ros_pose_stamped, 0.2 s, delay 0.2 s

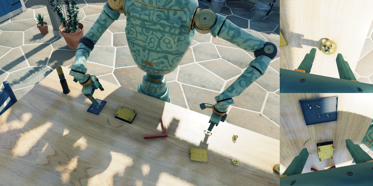R 423 -190 131, -22 32 -92, -96 -22 15, 90. L 295 449 68, 0 0 -100, -99 11 0, 49. Base. Camera 1051 320 983, -64 -26 -72, -41 91 3
right_pose: {position: {x: 0.4228, y: -0.1903, z: 0.1314}, orientation: {x: -0.758, y: 0.621, z: 0.190, w: 0.057}}
right_gripper: {position: 0.0899}
left_pose: {position: {x: 0.2952, y: 0.4494, z: 0.0684}, orientation: {x: 0.665, y: -0.747, z: -0.001, w: 0.001}}
left_gripper: {position: 0.0489}
base: {forward: 0.0000, left: 0.0000, turn_left: 0.000}

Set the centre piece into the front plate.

right_pose: {position: {x: 0.4229, y: -0.1903, z: 0.1313}, orientation: {x: -0.758, y: 0.621, z: 0.190, w: 0.057}}
left_pose: {position: {x: 0.2891, y: 0.4491, z: 0.0653}, orientation: {x: 0.569, y: -0.822, z: -0.002, w: 0.002}}
left_gripper: {position: 0.0165}
